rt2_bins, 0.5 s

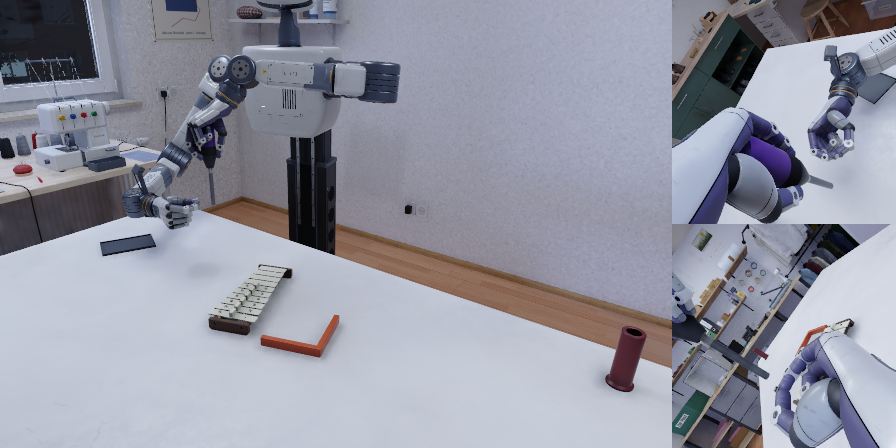R 509 -51 173, -47 88 4, 88 47 0, 0, tips 18 39 107, 19 51 108, 6 45 63, -10 43 56, -22 42 51. L 517 -8 320, 1 2 -100, -58 82 1, 27, tips 14 -23 124, 23 -65 125, 6 -65 125, -10 -44 56, -22 -42 51. Base. Camera 1510 713 617, -87 -33 -38, -36 93 1

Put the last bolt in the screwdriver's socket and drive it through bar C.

0 122 156 109 149 139 105 254 128 128 128 128 128 128 128 128 128 128 128 128 128 128 128 118 121 130 127 128 109 224 128 128 128 128 128 128 128 128 128 128 128 128 128 128 128 128 128 128
